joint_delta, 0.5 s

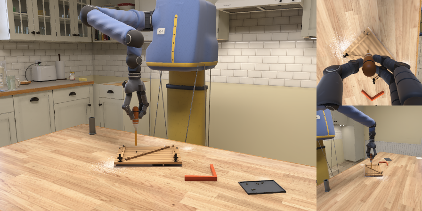R joints 90 2 -110 81 -71 4 3, 750 170 216, -3 0 -100, -97 23 3, 19, tips 0 -25 175, 15 18 177, -15 14 176. Torso joints 885. Base. Camera 1843 991 523, -83 -53 -19, -53 85 0

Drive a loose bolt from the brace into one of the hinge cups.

R517549484535509508606485t500520492i500481492m500487494 T508
